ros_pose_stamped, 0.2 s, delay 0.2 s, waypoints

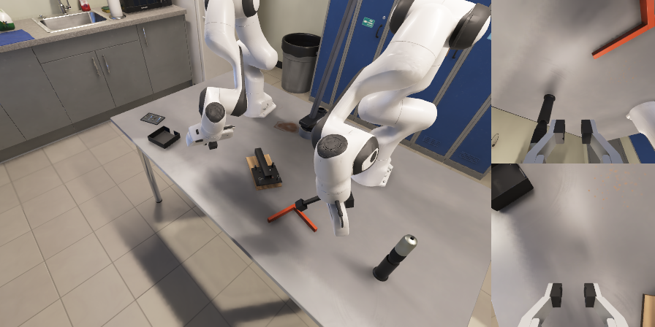R 508 -193 109, -19 -47 -86, -92 38 -1, 26. L 501 420 189, -19 19 -96, -71 -71 0, 19. Camera 1023 556 841, -51 -51 -69, -72 69 2
right_pose: {position: {x: 0.5080, y: -0.1930, z: 0.1093}, orientation: {x: 0.535, y: -0.803, z: 0.149, w: 0.216}}
right_gripper: {position: 0.0257}
left_pose: {position: {x: 0.5015, y: 0.4199, z: 0.1890}, orientation: {x: -0.915, y: 0.380, z: 0.123, w: 0.050}}
left_gripper: {position: 0.0188}

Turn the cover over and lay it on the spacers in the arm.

right_pose: {position: {x: 0.5303, y: -0.2563, z: 0.1093}, orientation: {x: 0.419, y: -0.883, z: 0.091, w: 0.190}}
left_pose: {position: {x: 0.5019, y: 0.4193, z: 0.1884}, orientation: {x: -0.914, y: 0.380, z: 0.129, w: 0.053}}
